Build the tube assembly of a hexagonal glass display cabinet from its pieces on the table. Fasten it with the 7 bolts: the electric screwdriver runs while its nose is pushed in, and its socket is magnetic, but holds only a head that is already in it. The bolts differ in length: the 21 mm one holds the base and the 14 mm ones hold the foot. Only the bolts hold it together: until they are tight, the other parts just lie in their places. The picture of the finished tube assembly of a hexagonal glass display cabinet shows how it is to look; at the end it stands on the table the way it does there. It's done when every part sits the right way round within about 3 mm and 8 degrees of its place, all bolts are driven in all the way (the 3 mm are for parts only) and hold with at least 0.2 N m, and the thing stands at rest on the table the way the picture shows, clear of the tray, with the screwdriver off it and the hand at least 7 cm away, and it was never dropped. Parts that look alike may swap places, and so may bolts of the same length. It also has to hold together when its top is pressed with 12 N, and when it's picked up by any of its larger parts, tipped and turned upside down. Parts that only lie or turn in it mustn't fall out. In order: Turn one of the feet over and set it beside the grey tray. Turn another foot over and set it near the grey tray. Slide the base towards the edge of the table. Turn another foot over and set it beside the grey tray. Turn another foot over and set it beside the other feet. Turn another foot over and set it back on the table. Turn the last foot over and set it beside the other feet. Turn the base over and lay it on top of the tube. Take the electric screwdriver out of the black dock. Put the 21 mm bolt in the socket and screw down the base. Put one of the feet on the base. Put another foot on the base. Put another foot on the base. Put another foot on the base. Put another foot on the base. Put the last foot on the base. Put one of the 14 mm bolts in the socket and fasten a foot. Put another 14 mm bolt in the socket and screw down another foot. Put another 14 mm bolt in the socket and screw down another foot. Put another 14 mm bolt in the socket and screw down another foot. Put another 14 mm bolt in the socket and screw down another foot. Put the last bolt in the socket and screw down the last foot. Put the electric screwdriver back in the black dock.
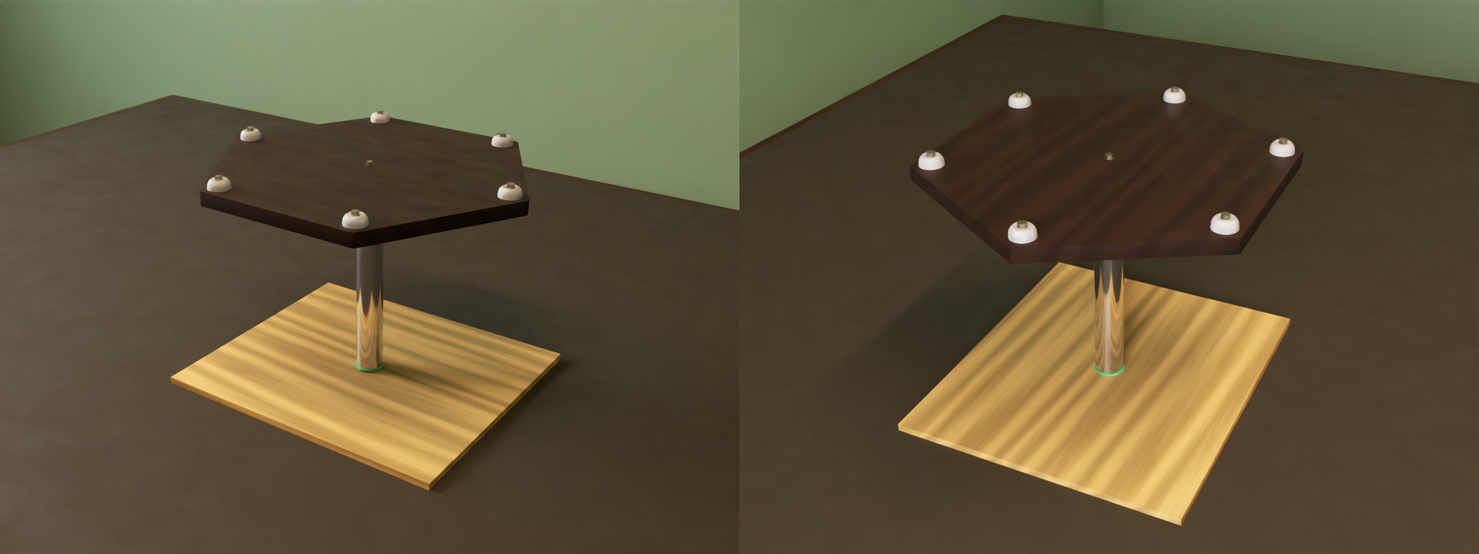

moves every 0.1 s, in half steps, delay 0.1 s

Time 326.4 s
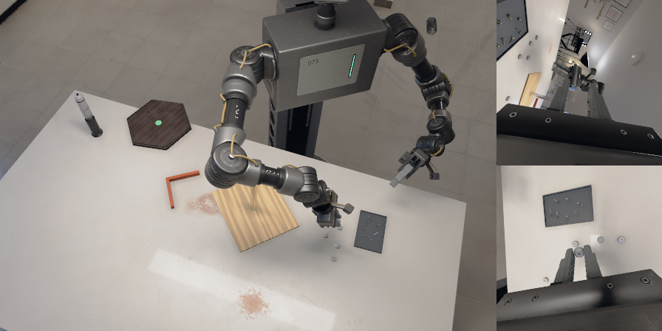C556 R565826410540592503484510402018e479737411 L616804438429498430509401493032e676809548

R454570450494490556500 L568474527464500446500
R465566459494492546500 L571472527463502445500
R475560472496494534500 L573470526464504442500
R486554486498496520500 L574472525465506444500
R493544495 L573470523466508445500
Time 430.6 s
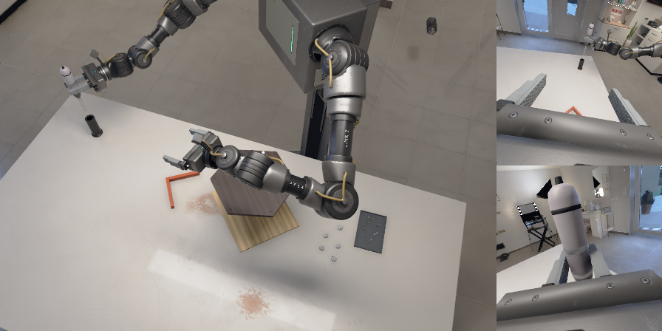C556 R325782529417500444444500583034e428753601 L438752442423534554557501582110e548751391

L404512544501496502500
L407510541
L407510544
L404512547500496500500
L401514546
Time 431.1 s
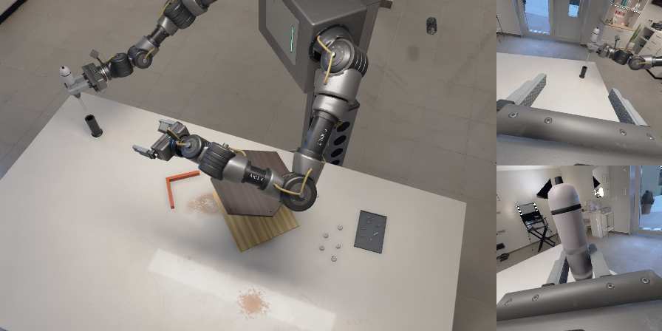C556 R325782529417500444444500583034e428753601 L414755453422533553556501583110e524755402

L398512546501496502500
L397512545501496502500
L396512546
L396512546501494502500
L398514546
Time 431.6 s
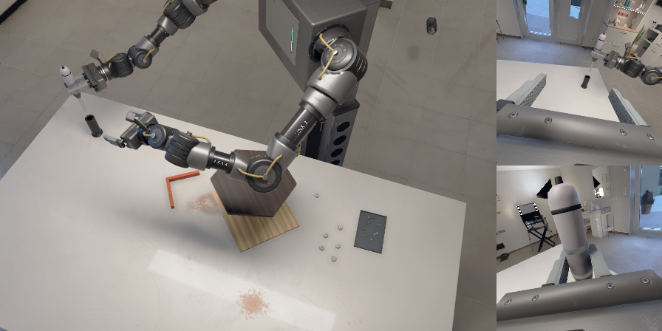C556 R325782529417500444444500583034e428753601 L388758466421533552555501584110e501752417

L400514545
L406512540501496502500
L415510535
L436508526
L457506514500496500500
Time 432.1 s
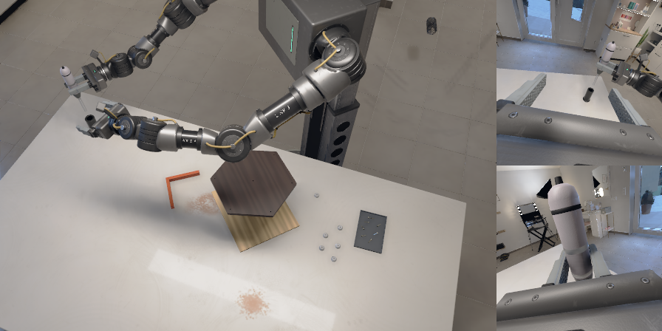C556 R325782529417500444444500583034e428753601 L363761478420532550553501585110e481742436

L478506502
hold
hold
hold
L502500499
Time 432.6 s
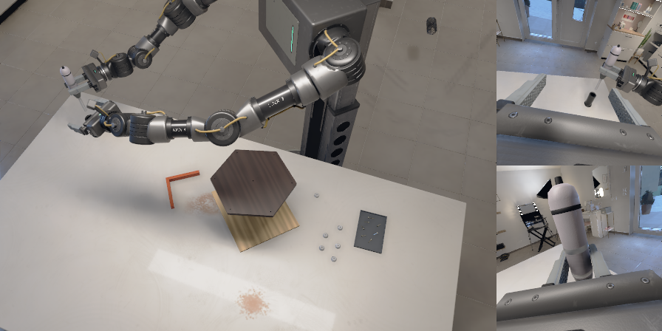C556 R325782529417500444444500583034e428753601 L357761480419532549552501585110e476736443

hold
hold
hold
hold
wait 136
R506490498 L512500496
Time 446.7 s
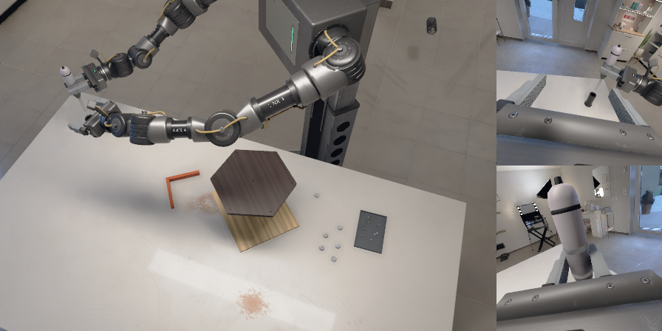C556 R325782529417500444444500583034e428753601 L357761480419532549552501585110e476736443

R513482494500496500500 L525500490497500497500
R531474488500492500500 L549504478497500493500
R552470479500486500500 L571504471494500489500
R576472470498480501500 L592510461493502488500e562544430
R592474464498474501500 L604510457490502488500
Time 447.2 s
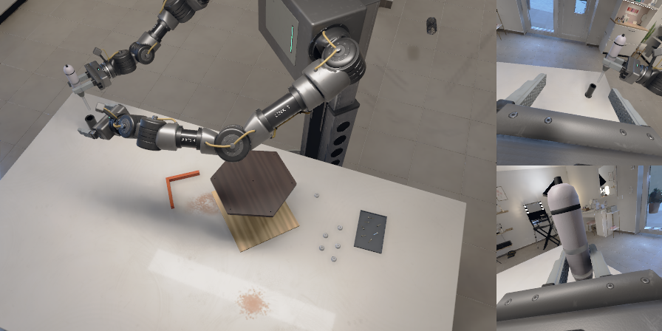C556 R332777525421501439439500579034e427751607 L368763475421538548552501586110e483742434

R607478460501472502500 L609512453490502485500
R613478458501470502500 L610514455489502483500
R618476456498470501500 L610512455489504483500
R617476454498470501500 L610510458490504485500
R616478453500470500500 L610512458490502485500
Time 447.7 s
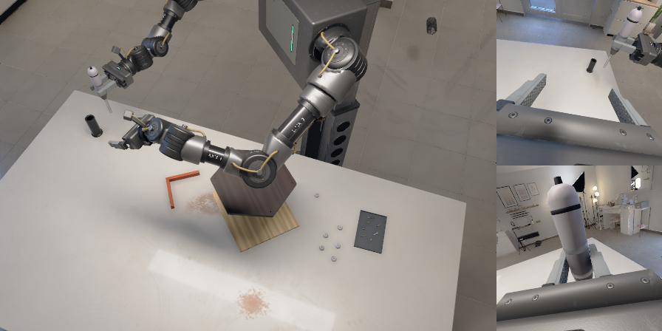C556 R359772515438500422422500562034e429748620 L395765464427552544553502585110e500749416

R614478454500468500500 L610512458490502485500
R615478458500468500500 L608510456491502482500
R615478461498470501500e497486513 L607510457491504482500e556486452
R617476460497470500500 L608510456489504483500
R617476460500470500500 L609512453489504483500e569464442
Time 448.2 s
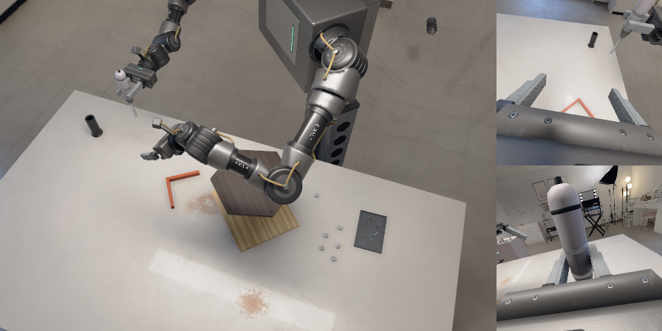C556 R387767505460500409409500540034e430745625 L421768453435564540554502584110e516747402

R611478459500470500500 L604512454492502483500
R608480462500470500500 L603512455492502483500e573442444
R608480459500470500500 L603510455492502483500
R610478458500472500500 L603508453489502483500e576440454
R616480455500470500500 L607510455491504482500e578442460
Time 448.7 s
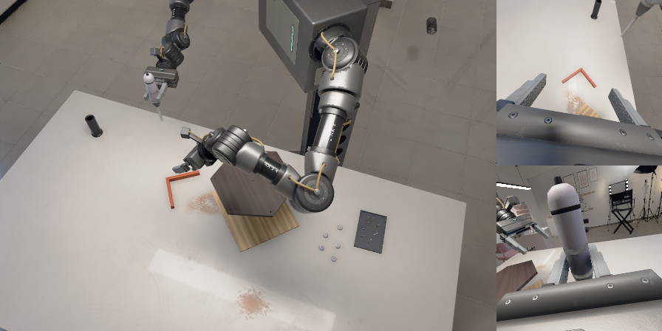C556 R414762495483500401401500517034e429743624 L447771441444575535555503583110e534737388

R617478457498470501500 L607510455491504482500
R614476460498470501500 L610512455492502483500
R611474462499470498500 L610510455490502485500
R609476466499470498500 L612508454491502482500
R610478468500470500500 L613506452491502482500
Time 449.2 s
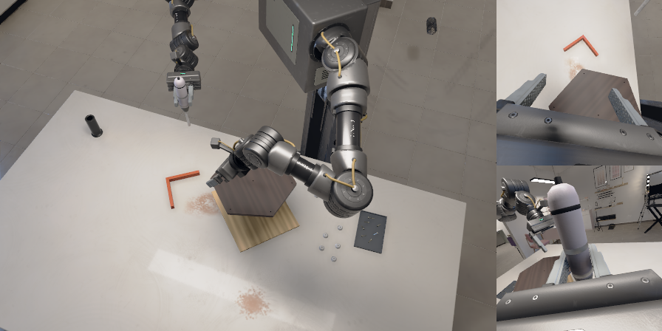C556 R443757484509500400400500491034e426744615 L474774429455585528557503582110e554725381

R613480468500470500500e486498444 L613508452491502482500
R614480467500470500500 L610512455492502483500
R616480465500472500500 L604510457492502483500
R615480464500472500500 L594506460492502486500
R604480467500472500500 L570504472494502489500
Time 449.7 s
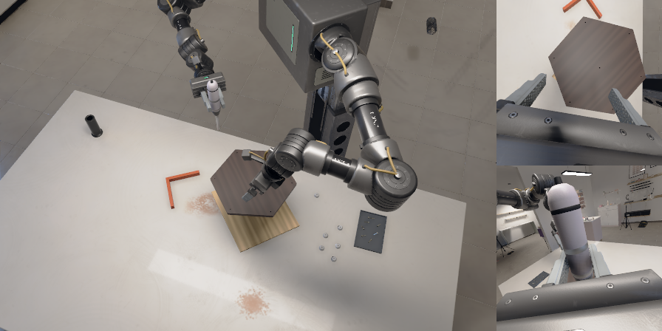C556 R468752476531500405405500469034e424745601 L499776419467592522558501581110e577714380

R590482471500476500500e495494427 L544502485497502493500
R565486478500482500500 L521502494
R541490487500488500500
R519494495
hold
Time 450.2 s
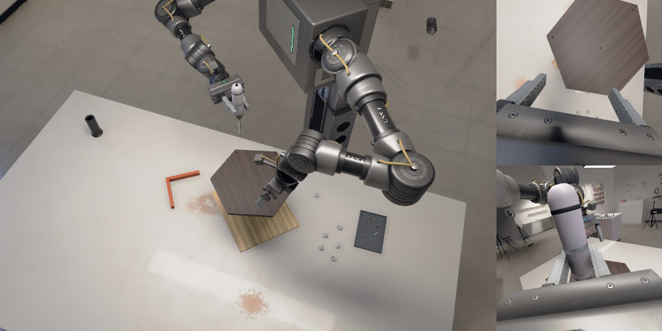C556 R489749469548500412412500452034e423745585 L509777414472594520559500581110e585708381

R501498502
hold
hold
hold
hold
hold
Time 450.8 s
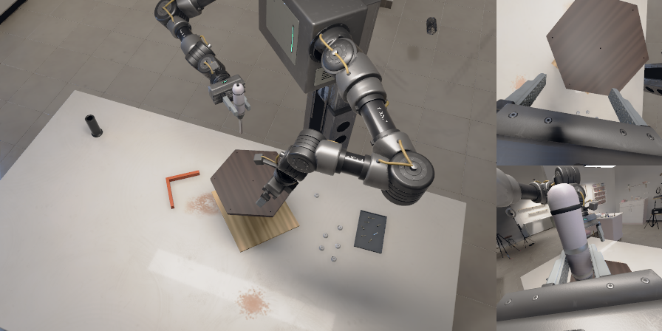C556 R489749469548500413413500452034e423745584 L509777414472594520559500581110e585708381

R501498502
R503498500 L503498500 B500500503
R505498496499498498500 L509498498500498500500 B500500511
R512498490500494500500 L521500494500496500500 B500500523
R522498482500492500500 L537500488500492500500 B500500534
R529498479500490500500 L547500488500490500500 B500500545
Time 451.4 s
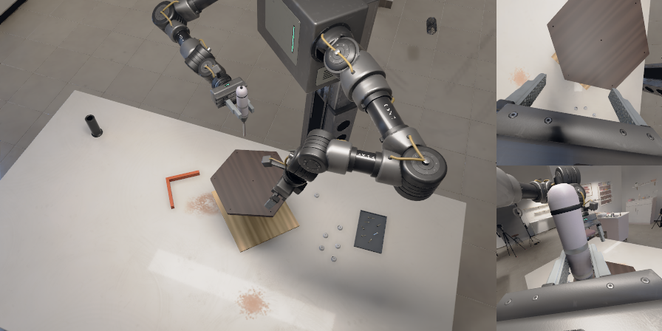C556 R494749466555500416416500445034e422745579 L517776412471594518554500584110e593707383

R532498479500490500500 L551498490498490501500 B500500554
R529498485500490500500 L546498494500490503500 B500500561
R525498490498492501500 L540498499501492502500 B500500568
R521498494498494501500 L532498502500492500500 B500500572
R519496495500494500500 L527500504500494500500e523482522 B500500576
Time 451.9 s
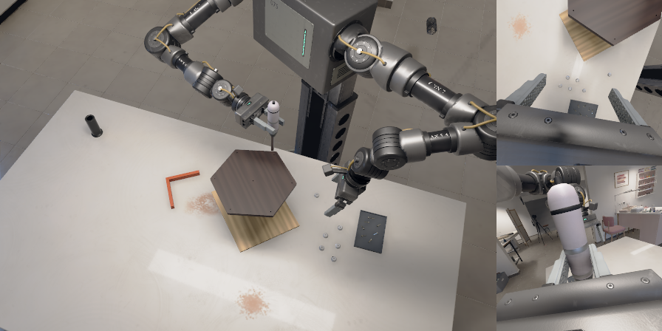C556 R519749452578500437437500422034e419745543 L558776408467594508525501597110e636696403

R513498497 L521500504500496500500 B500500576
R507498499500498500500 B500500575
B500500572
R494498502 L493498501 B500500567
R487498503500502500500 L485498497500502500500 B500500562
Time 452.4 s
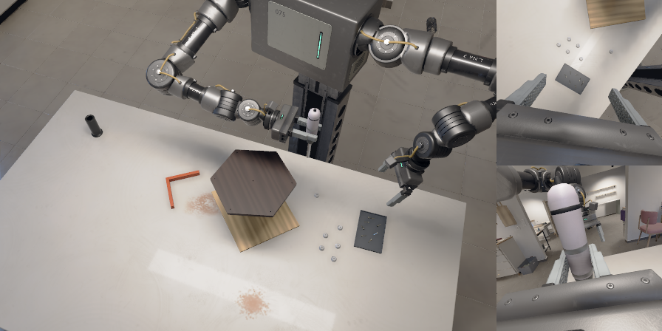C556 R548749446593500464464500407034e425744503 L598776417466594498494501600110e673693438

R483498501500506500500 L478500492500504500500 B500500553
R479498499500508500500 L473500489500506500500 B500500543
R472500500499508498500 L463500483500508500500 B500500532
R466498499499508498500 L459500481500510500500 B500500521
R462498497500510500500e474496521 L455500480499512498500 B500500510
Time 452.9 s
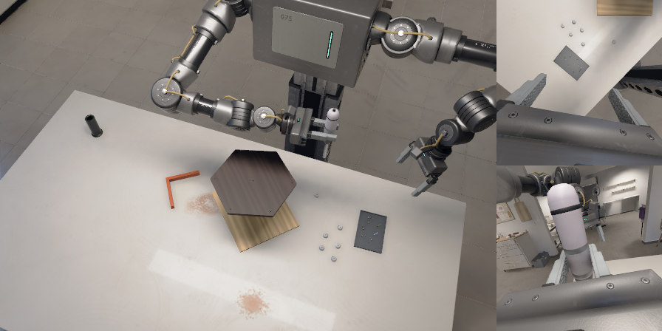C556 R559749447597500475475500403034e431745483 L613776423466594493482500598110e688698457

R463498496500510500500 L455498480500510497500
R469498500500510500500 L461498480502508499500
R480500501 L474500487500506500500
R491498502 L488500494
hold
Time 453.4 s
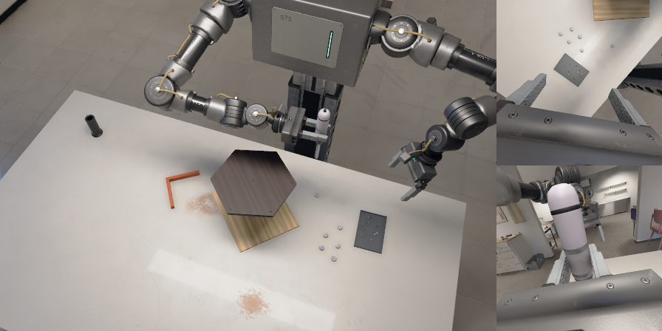C556 R553749446595500469469500405034e426745486 L605776420466594496488500599110e684708448

R501498502
hold
L498500501
hold
R498498501500502500500
R501498502500500500500
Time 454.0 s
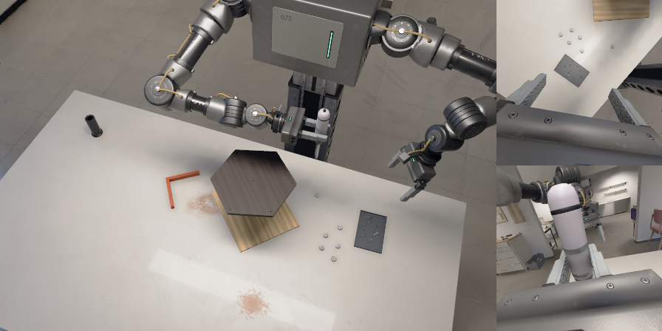C556 R552749446595500469469500405034e426745486 L604776419466594495489501599110e683708447

hold
hold
hold
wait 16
R498500501 L500500500
R498504501 L500510500
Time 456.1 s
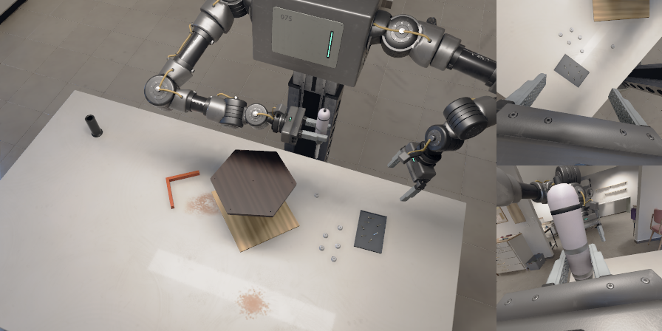C556 R553749446595500469469500405034e426745486 L604776420466594495489501599110e683708447

R498510501 L500522500
R498516501500502500500 L500542500
R498520501 L500560500
R497520503 L498580501
R498516501 L497594500
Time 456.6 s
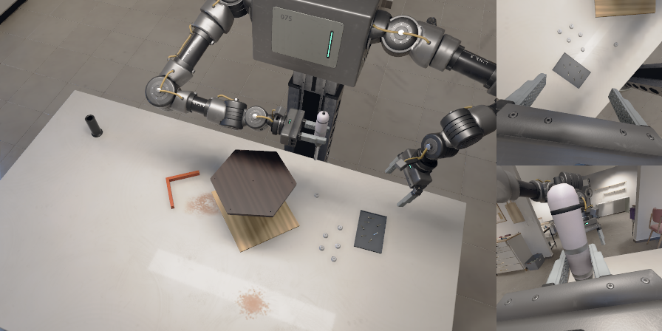C556 R552752447595500468468500405034e426747488 L604786419466594496489500599110e683711446

R498508501 L496606501
L496612501
L500610500
L500604500
L499590498
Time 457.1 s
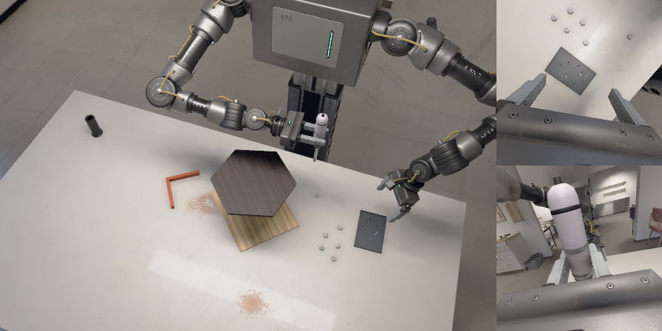C556 R552754447595500468468500405034e426748488 L603810419466594496489500599110e680722445

L497576500
L497554500
L498532501
L498514501500502500500
hold
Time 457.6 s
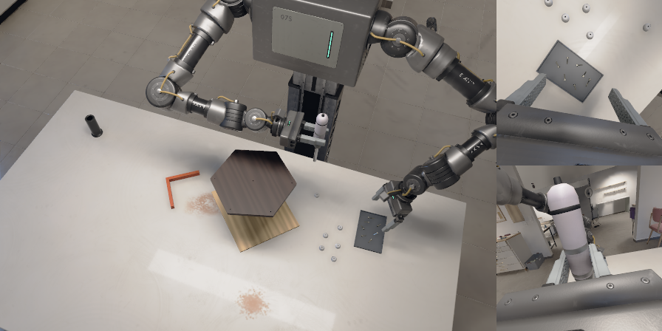C556 R552754447595500468468500405034e426748488 L603828419466594496489500599110e676732444

L500500500
hold
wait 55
L500500503499500498460
L499504506498504494460
L500512510500510487460
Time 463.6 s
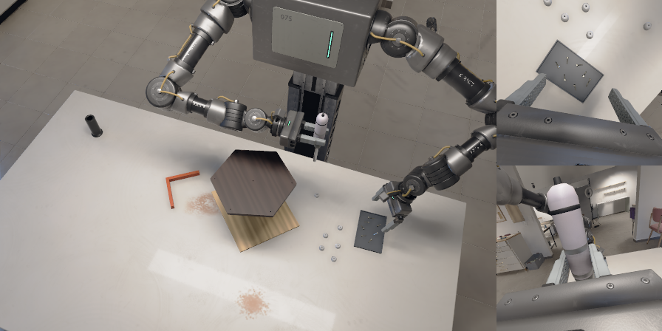C556 R552754447595500468468500405034e426748488 L603828419467594496490500599110e676732444

L499526518498518476460
L500538526498524466460
L499542527498528463460
L500546523501528466460
L501546517501520473470
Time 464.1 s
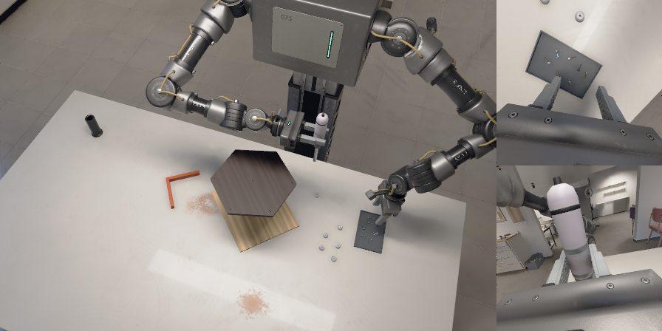C556 R552754447595500468468500405034e426748488 L603834423483599498503502600063e667741439

L500544513501514482500
L499532508
L499522506
L500510503
hold
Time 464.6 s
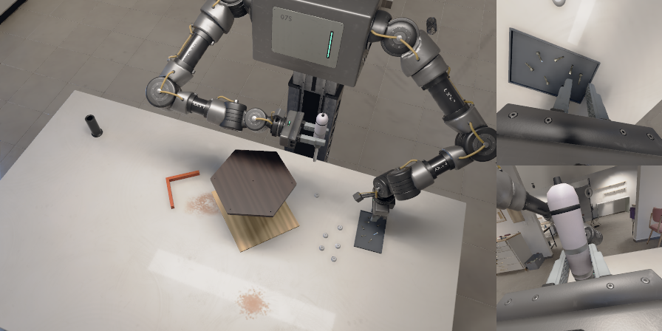C556 R552754447595500468468500405034e426748488 L603844427500600500517500599026e659749436

hold
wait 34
L498500501499500498497
L498502501499494498500
L498506501500486500500
L500508500500488500497
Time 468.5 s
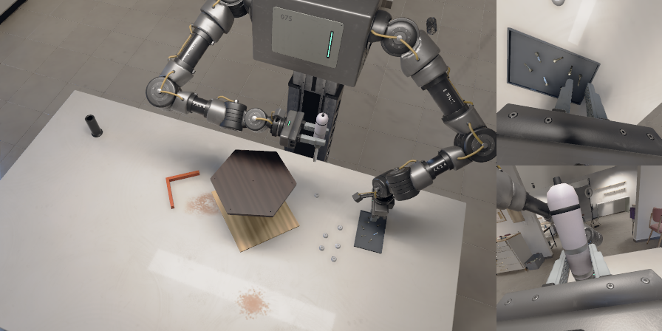C556 R552754447595500468468500405034e426748488 L603845427500600499516501599023e658750436

L500508500500494500500
L500508500500498500497
L500508503
L498510501500500500497
L500510500
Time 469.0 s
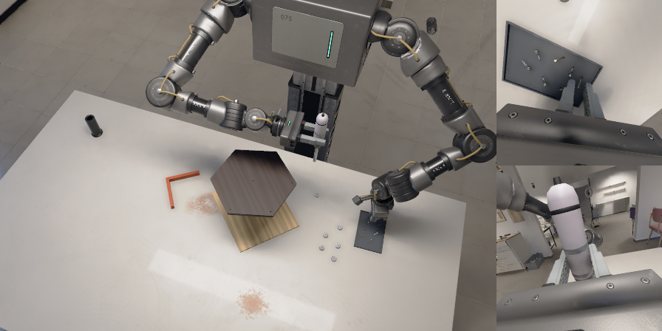C556 R552754447595500468468500405034e426748488 L603847427500600499510501600017e658751437

L500510500500500500497
L498508501
L498508501500500500497
L500508500
L500500500
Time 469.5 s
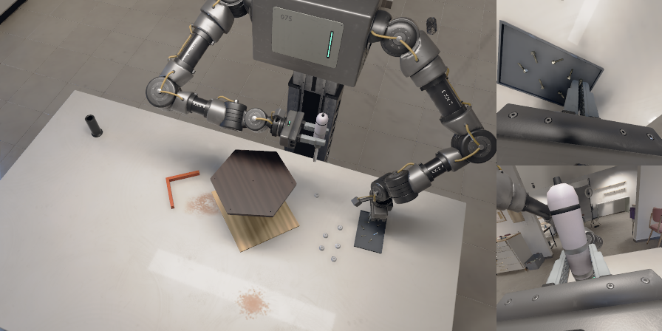C556 R552754447595500468468500405034e426748488 L603849427500600499510500600005e657752437

hold
L500500500
hold
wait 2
L500500500500500500497
hold
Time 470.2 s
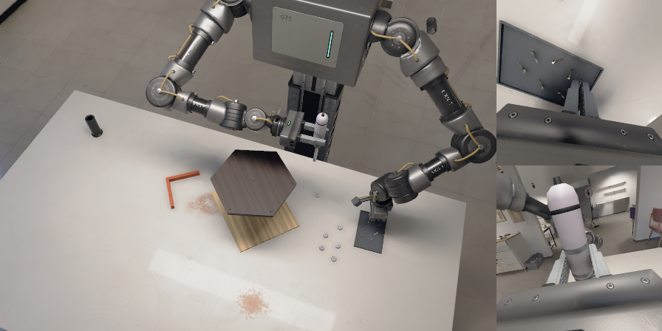C556 R552754447595500468468500405034e426748488 L603849427501600500510500600005e657752437

hold
hold
hold
hold
L500500500500500500507
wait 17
L500496500
L500492500
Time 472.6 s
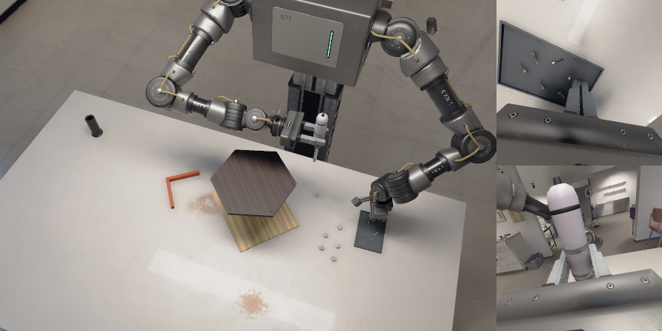C556 R552754447595500468468500405034e426748488 L603849427500600500510500600002e657752437

L500484500
L498472501
L490460503499500508500
L477452506499498518500
L460450511500496531500
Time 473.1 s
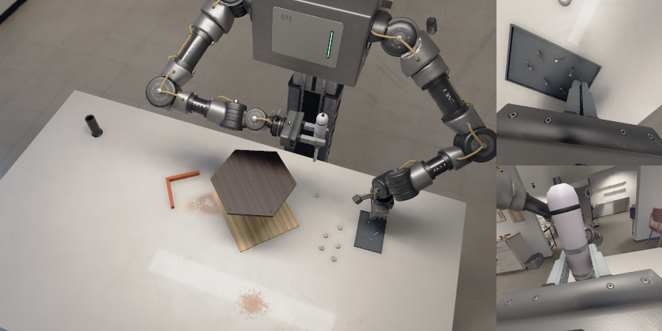C556 R552754447595500468468500405034e426748488 L602845427500600499510501600002e659750436

L443450515500496544500
L433448518500496554500
L425446519501496561500
L420444518499496565500
L413440516500494570500
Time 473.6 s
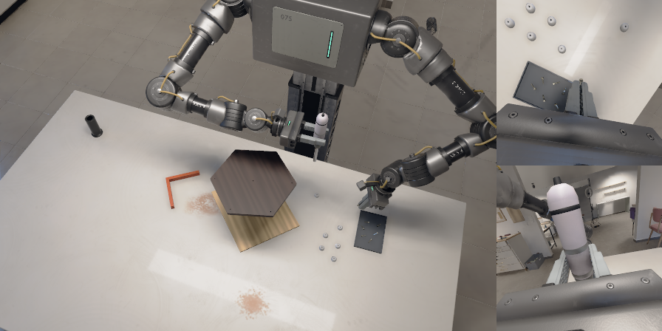C556 R552754447595500469469500405034e426748488 L588832431463593499506503600002e670742443

L414438515500494570500
L419436514501496568500
L423436516500496567500
L424438518502496566500
L427440518502496563500
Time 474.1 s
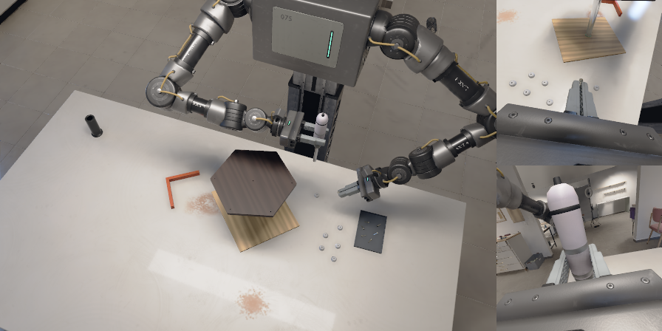C556 R552754447595500468468500405034e426748488 L568816435419558498500503600002e676743452

L431442517502498560500
L437446515502498550500
L445452511502498537500
L454458506502498524500
L463462502500500513500
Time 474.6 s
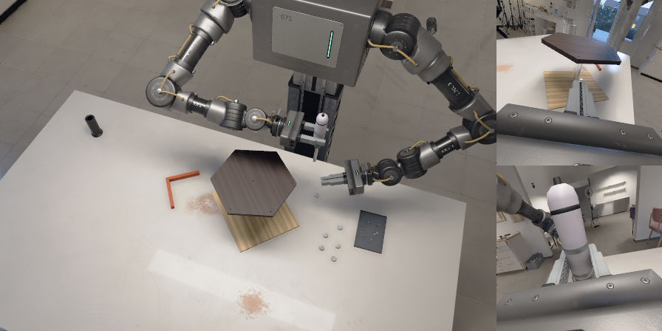C556 R552754447595500468468500405034e426748488 L551802439401517497497500600002e671755457

L473470499499500506500
L484480500
L491490502
L496494501
hold
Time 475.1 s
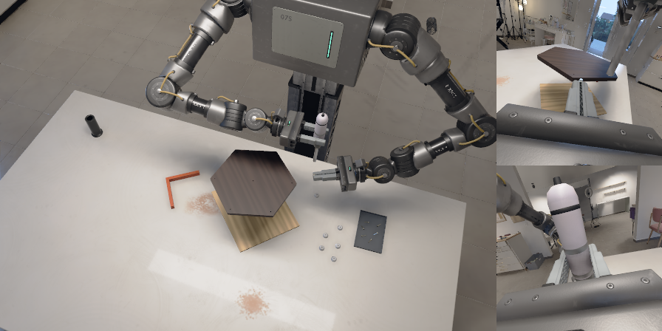C556 R552754447595500468468500405034e426748488 L545796439401511496496500600002e669758457

hold
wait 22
L500500503
L501500507
L501498514
L500498526
